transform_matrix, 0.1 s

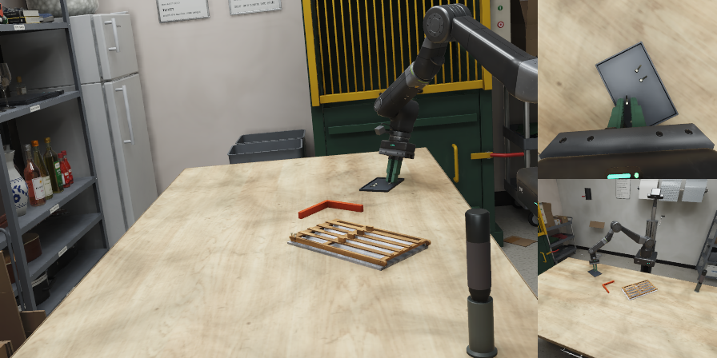R 458 -498 778, 26 24 -94, 67 -74 0, 11. Base. Camera 612 1558 1312, 11 -97 -24, -99 -9 -11
matrix: 0.697 0.670 0.256 0.458 0.628 -0.742 0.235 -0.498 0.347 -0.003 -0.938 0.778; gripper: 0.011
base: 0.000 0.000 0.000

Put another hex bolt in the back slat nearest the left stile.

matrix: 0.697 0.670 0.255 0.458 0.627 -0.742 0.235 -0.498 0.347 -0.004 -0.938 0.778
